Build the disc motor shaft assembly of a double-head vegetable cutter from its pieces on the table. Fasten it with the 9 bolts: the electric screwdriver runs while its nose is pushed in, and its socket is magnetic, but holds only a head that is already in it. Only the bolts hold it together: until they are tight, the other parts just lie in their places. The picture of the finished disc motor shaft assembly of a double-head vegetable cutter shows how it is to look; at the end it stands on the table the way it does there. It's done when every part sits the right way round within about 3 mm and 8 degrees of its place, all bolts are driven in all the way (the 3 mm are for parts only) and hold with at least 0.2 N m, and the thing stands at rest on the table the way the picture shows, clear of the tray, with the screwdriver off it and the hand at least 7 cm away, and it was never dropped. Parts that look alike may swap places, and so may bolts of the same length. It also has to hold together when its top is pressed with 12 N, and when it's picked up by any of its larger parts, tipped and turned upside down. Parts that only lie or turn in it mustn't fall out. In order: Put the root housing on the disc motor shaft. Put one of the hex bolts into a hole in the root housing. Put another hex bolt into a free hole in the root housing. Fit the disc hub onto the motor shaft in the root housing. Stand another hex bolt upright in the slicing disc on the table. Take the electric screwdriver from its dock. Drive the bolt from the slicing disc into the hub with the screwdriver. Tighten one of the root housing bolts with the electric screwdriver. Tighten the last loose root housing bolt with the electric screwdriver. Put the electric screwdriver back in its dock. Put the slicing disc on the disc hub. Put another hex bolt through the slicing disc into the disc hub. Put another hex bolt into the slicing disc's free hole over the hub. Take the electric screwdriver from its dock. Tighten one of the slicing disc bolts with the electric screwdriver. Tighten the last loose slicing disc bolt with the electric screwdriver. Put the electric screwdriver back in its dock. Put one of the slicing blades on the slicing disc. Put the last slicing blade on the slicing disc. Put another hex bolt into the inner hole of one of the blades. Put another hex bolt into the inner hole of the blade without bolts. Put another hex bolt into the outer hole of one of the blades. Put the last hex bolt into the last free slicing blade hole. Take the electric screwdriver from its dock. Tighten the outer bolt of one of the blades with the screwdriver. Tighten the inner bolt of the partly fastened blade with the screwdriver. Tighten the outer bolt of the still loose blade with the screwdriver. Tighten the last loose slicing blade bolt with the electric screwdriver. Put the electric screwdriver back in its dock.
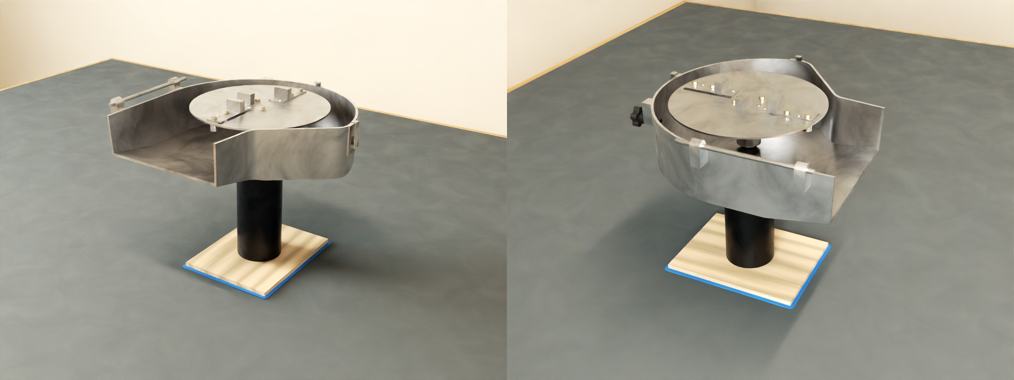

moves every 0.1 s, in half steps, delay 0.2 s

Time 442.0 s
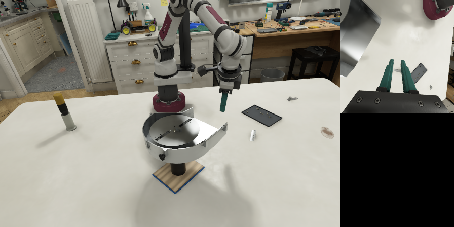C534 R536614422500596528532474591020

R573542558496538519500
R573546558496538517500
R571548560496538515500
R570550562495536513500
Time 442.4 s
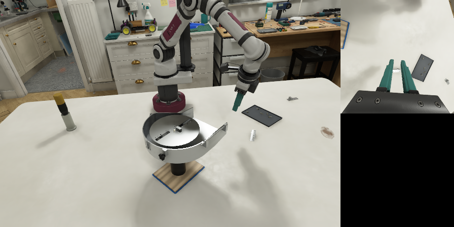C534 R552623434492596527560483578020

R568550567495532513500
R566550569495532511500
R565550571495532509500
R561548574497530506500
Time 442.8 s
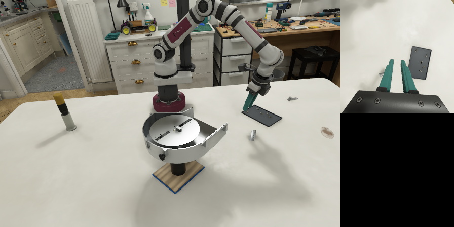C534 R567633449487596526579494561020

R559544576499526506500
R557540572500522504500
R554534564502520500500
R544528551504514498500
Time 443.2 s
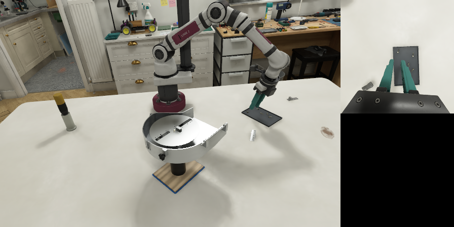C534 R581643465486595526590501543020

R530526535504508496500
R516518520504504496500
hold
R502502500
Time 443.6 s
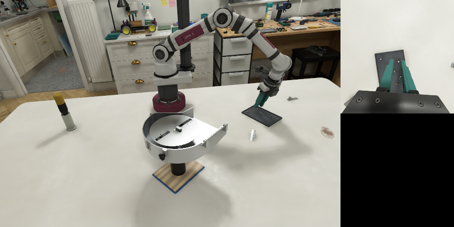C534 R589649475489595529594500535020

hold
R502500500
hold
hold
hold
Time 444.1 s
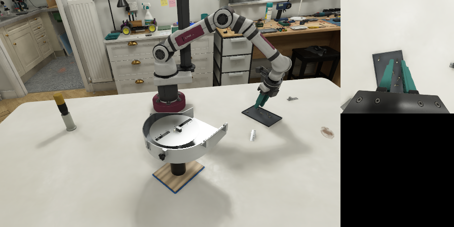C534 R590650475490595530594499535020

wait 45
R500502500500498500492
R498506502500494500500
R498510504500492502500
R498512502
R498510500500498500500
R498508500
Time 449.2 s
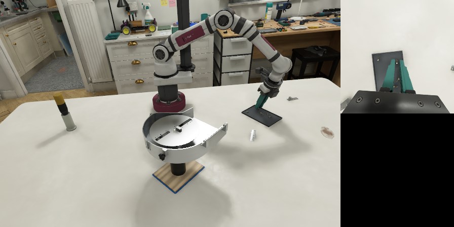C534 R589651476488595530592500539012

R500508500
R500508500
hold
R500502500
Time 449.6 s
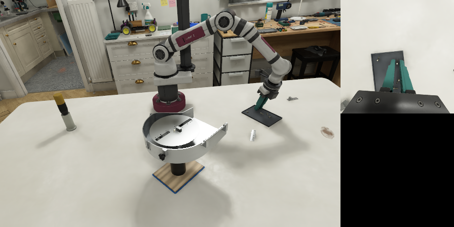C534 R589653476488595530592499539012

R500502500500500500488
hold
hold
hold
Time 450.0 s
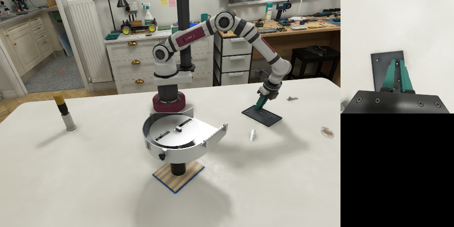C534 R589654476488595530592499539006

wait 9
R500496500
R498488500
R498488500500514500500
R500494500500536500500
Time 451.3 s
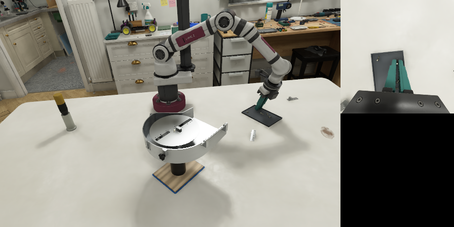C534 R589653476488595529592499539006

R500496500500552500500
R500498500500558500500
R502500500500558500500
R500500500500554500500
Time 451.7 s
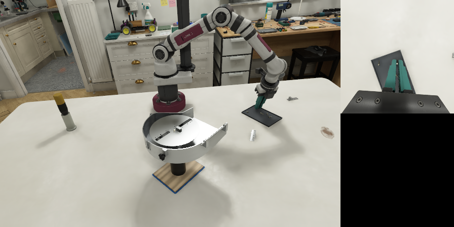C534 R590651476497595531599499511006

R498500500500542500500
R500504500500526500500
R500508500500514500500
R500510500500506500514
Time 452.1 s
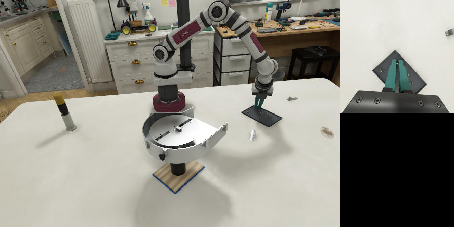C534 R590652476509595530597499475006

R500508500500502500508
hold
hold
hold
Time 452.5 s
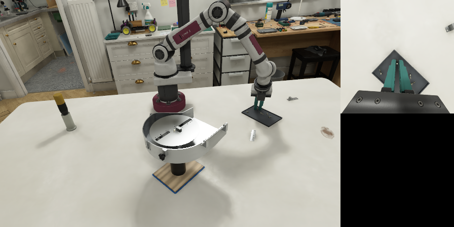C534 R591654476510595530595499470016

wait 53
R500496500
R500484502502498500500
R498476502508498501500
R498482500523498503500
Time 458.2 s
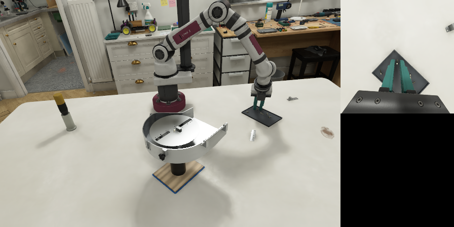C534 R591653476510595530596499470014

R498490500534498502500
R498492502544500499500
R498492502551500492503
R500492502552502484500
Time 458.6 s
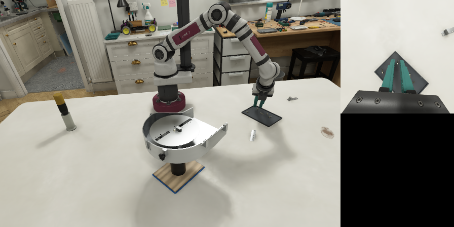C534 R590649476508591541596504472014

R502492500550506480506
R502496498542508479500
R502500498532508480500
R502508500520506486500
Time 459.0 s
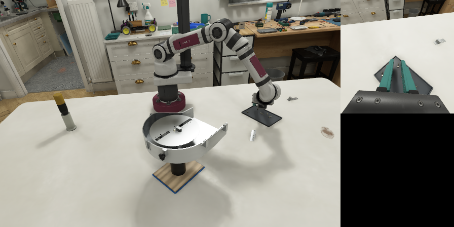C534 R590646476517566574596506473020

R500512500511504491500
R500508500
hold
hold
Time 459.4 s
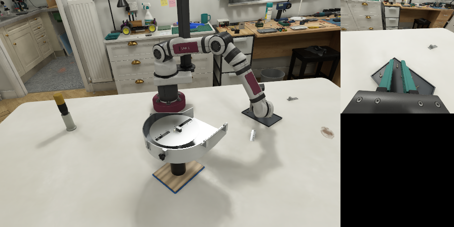C534 R590647475527549583595500470020

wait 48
R500502500500500500492
R502506500500494502500
R502508502500490502500
R502510502500494500500
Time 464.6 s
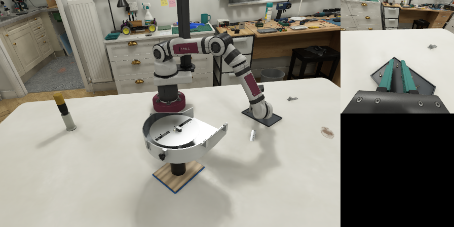C534 R590648475526549583595500470020

R502510500
R500508500
R500508500
R500508500
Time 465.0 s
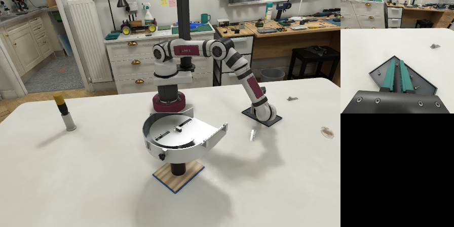C534 R590650475523549584596500474012

hold
R500502500
R500502500500500500488
hold
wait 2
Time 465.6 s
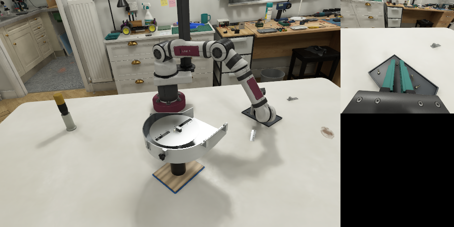C534 R591651475523549584596500474012

hold
hold
hold
hold
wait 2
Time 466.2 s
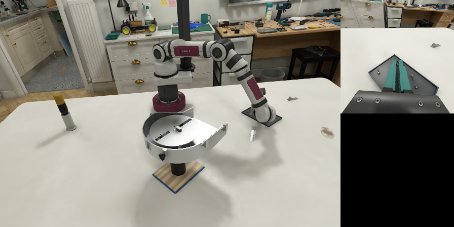C534 R591651475523549584596500474006

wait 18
R500488498
R499470494498500500500
R491460471490500503500
R477458442485500508500
R467456423479500510500
